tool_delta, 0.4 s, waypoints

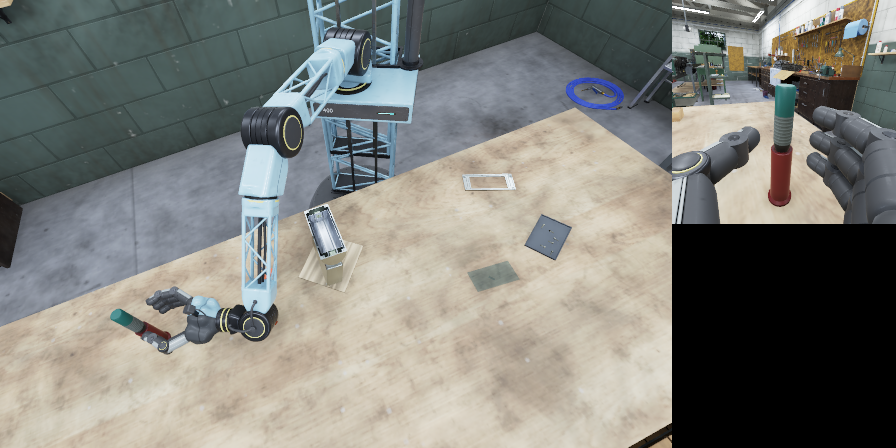R -550 795 274, -100 0 2, 2 0 100, 56, tips 0 -40 175, 30 40 178, 0 40 177, -30 40 178. Base. Camera 970, -8 82 56, 100 10 0

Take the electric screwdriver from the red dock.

R495500515501500500501t500498500i500499500m500500501r500500501 B500500500
